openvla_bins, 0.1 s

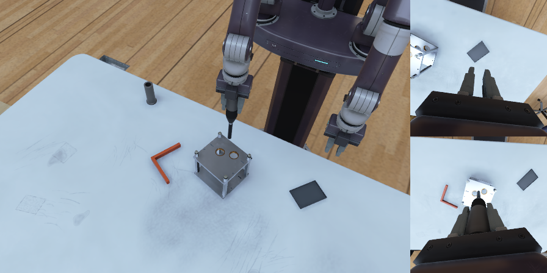R 83 -92 978, 1 58 82, 96 23 -18, 38. L 389 38 969, 0 58 81, 90 35 -25, 22. Base. Camera 1863, 0 -58 -81

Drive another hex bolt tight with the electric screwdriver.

130 129 127 128 128 128 0 129 129 128 128 128 128 59 133 136 128
